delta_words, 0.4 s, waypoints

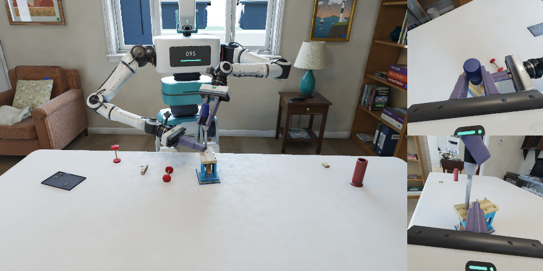R -6 525 1053, 88 20 -43, -44 -1 -90, 0. L 1 408 1057, -33 71 -62, -88 1 48, 30. Base. Camera 642, 0 40 91, 100 0 0

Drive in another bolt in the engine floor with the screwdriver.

R down 2 tipaway 0 open 2 L down 5 tipaway 0 close 30 B500500500
